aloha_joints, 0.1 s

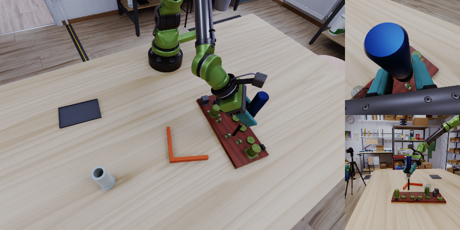R joints 10 24 -9 106 57 57 53, 507 -6 169, 55 53 -65, 70 -72 0, 37. Camera 622 -380 588, -45 34 -83, 52 85 7
[0.180, 0.421, -0.152, 1.853, 0.989, 0.994, 0.923, 0.39]

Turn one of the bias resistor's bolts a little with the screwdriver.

[0.180, 0.420, -0.152, 1.853, 0.989, 0.995, 0.923, 0.01]
